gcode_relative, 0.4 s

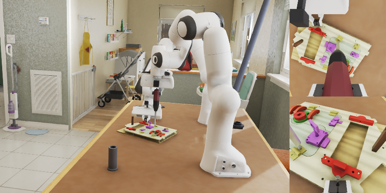R 471 -144 38, 0 87 -50, 100 0 0, 2. L 400 -71 241, 0 0 -100, -100 0 0, 34. Camera 208 1623 590, 15 -96 -22, -99 -16 4

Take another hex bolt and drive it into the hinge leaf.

T1 G91 G1 X-0.8 Y-0.1 Z2.0 A0.0 B0.0 C0.0 S0.0
T2 G91 G1 X-1.0 Y-1.1 Z21.4 A0.0 B0.0 C0.0 S0.0
